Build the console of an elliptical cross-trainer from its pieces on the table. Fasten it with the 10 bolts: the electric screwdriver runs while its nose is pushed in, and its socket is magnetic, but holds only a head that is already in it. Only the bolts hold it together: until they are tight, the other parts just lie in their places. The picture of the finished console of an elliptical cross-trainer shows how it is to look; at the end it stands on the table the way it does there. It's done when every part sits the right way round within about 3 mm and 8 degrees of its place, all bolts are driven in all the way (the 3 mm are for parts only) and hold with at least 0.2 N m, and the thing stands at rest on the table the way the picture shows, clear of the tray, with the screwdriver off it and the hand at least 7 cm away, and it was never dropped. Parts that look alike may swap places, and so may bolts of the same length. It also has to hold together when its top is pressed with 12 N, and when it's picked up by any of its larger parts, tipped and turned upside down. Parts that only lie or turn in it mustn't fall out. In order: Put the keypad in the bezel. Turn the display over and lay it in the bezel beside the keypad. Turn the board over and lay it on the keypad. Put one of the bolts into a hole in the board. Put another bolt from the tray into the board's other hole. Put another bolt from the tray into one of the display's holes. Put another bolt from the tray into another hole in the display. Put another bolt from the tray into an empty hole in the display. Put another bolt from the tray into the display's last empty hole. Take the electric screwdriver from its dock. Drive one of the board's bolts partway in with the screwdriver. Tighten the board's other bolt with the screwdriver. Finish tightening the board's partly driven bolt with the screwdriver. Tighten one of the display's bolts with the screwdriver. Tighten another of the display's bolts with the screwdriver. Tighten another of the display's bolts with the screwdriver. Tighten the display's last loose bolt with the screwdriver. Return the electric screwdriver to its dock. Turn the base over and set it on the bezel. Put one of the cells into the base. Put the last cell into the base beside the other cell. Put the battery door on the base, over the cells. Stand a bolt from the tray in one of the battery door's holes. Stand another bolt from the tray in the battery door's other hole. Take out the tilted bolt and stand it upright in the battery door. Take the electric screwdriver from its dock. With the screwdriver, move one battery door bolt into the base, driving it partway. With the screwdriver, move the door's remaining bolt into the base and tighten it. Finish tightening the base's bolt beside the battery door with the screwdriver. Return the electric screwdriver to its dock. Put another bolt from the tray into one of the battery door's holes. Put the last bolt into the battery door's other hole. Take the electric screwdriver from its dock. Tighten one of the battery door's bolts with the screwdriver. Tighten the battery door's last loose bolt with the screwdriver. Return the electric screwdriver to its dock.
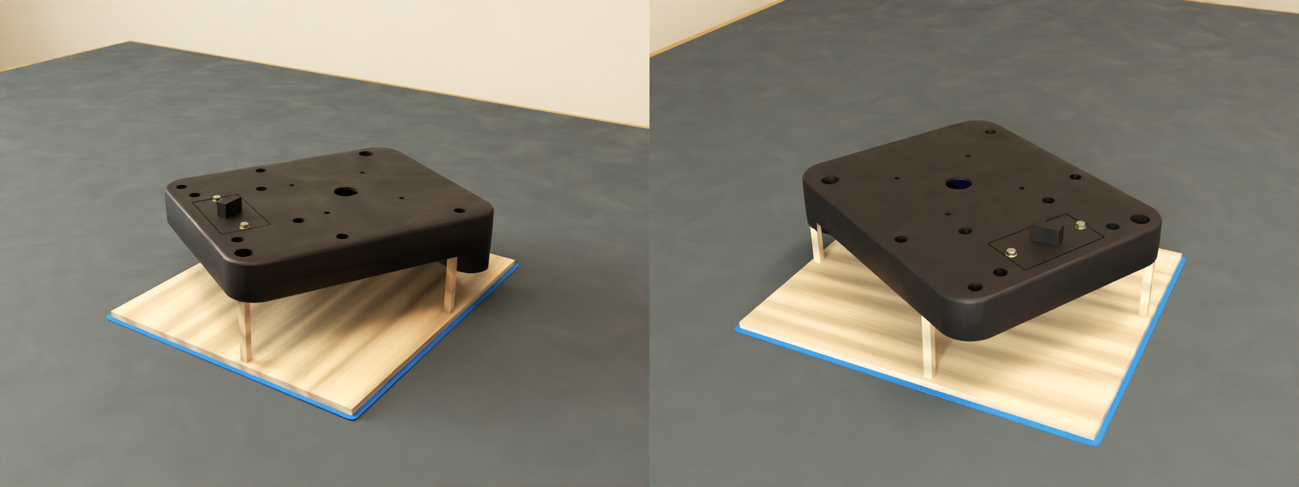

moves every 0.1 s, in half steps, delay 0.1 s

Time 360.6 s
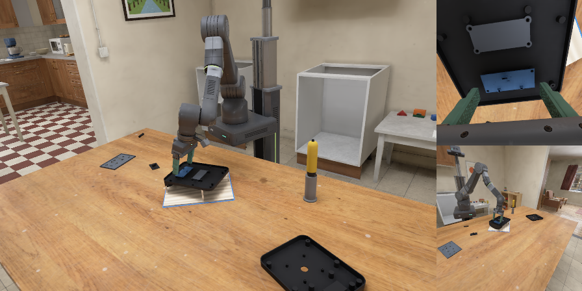C523 R454639518478597513451501413089e497517567

R461472530492534501460
R454472535492536499460
R454478533492536501462
R456486534492536501500
R456492536492536501500
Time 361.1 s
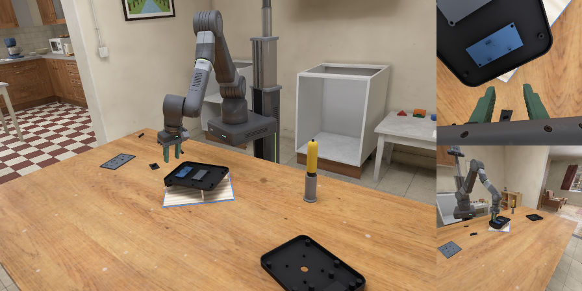C523 R443633526482598512424495435030e491512573

R452494537492536501500
R448498538494536501500
R444500538494536501500
R444504538492536501500
R446506538492536501500
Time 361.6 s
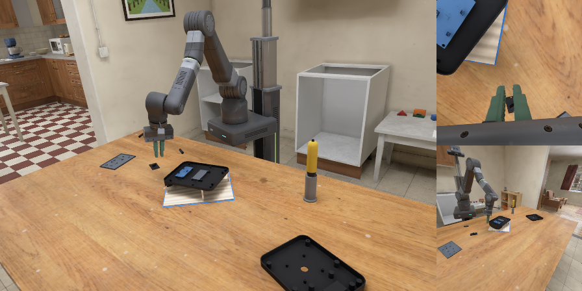C523 R428633535486598511406491466011e482512578

R448506538494536501500
R450506537494536501500
R452506537492536501500
R452506535492536501500
R450506533494536501500
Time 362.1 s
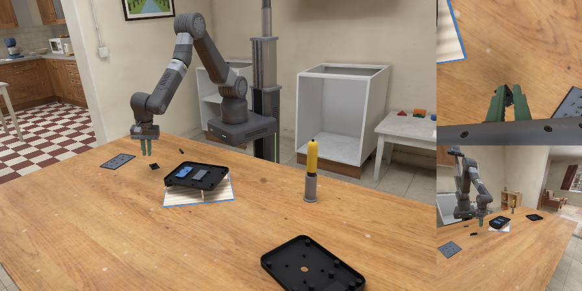C523 R414635545489599508401489501011e472513582

R450504533494536501500
R452502535494536501500
R452500535494536501500
R452500535494536501500
R450502535494536501500
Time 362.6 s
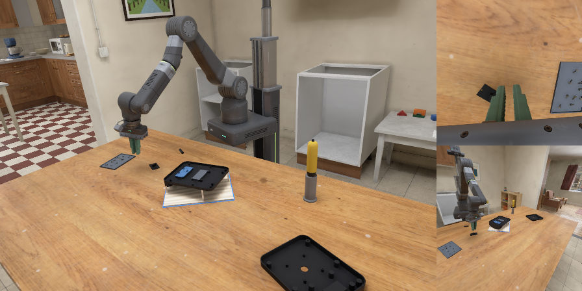C523 R400636554492599505407490536011e463515587

R448504535494534501500
R448506535494536501500
R446508538494536501500
R443512540494536501500
R446512538492536501500
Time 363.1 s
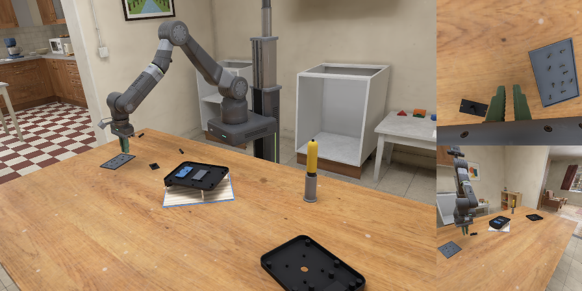C523 R384638564493600502425493566011e453519592

R452514535492536501500
R457518532494536501500
R462520526494536501500
R468524523494536501500
R473526520496532501500
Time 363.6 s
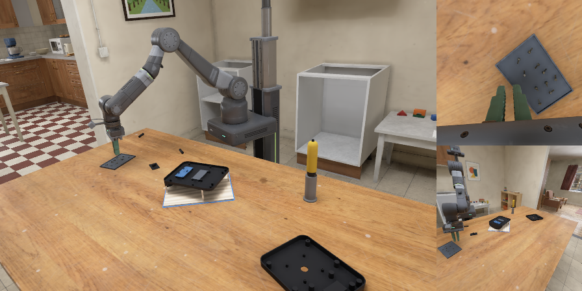C523 R372643572493600498453498588011e443525596

R477526519496526501500
R481520517496522501500
R488514512498514502500
R493506507498508502500
hold
